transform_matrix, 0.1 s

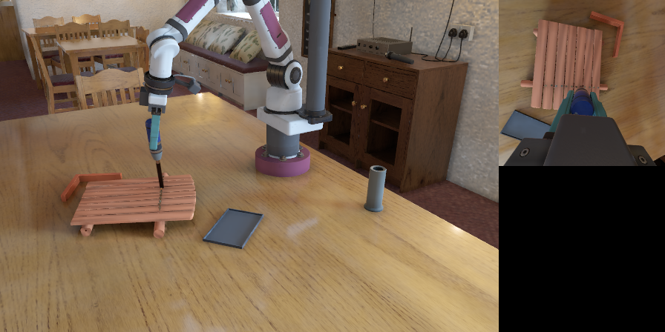R 406 45 177, 11 -24 -96, -35 -92 19, 30. Camera 664 1038 550, -43 -81 -41, -88 47 -1
matrix: 0.931 -0.348 0.112 0.406 -0.314 -0.918 -0.242 0.045 0.187 0.190 -0.964 0.177; gripper: 0.030

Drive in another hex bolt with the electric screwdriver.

matrix: 0.937 -0.340 0.079 0.414 -0.295 -0.894 -0.338 0.063 0.186 0.293 -0.938 0.174; gripper: 0.020
